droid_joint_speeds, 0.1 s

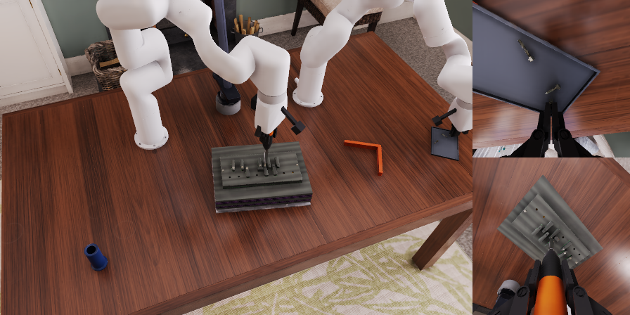R joints 20 -2 22 115 1 67 9, 405 -17 1013, 0 1 -100, 53 -85 -1, 30. L joints -51 31 5 111 -15 31 -136, 449 749 791, 3 15 -99, -98 21 1, 2. Camera 1114 -388 1861, -60 23 -77, 35 94 1

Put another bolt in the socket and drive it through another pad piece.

[0.00, -0.01, -0.01, 0.05, 0.00, -0.04, -0.01, 1.00, 0.00, 0.00, 0.00, 0.00, 0.00, 0.00, 0.00, 1.00]
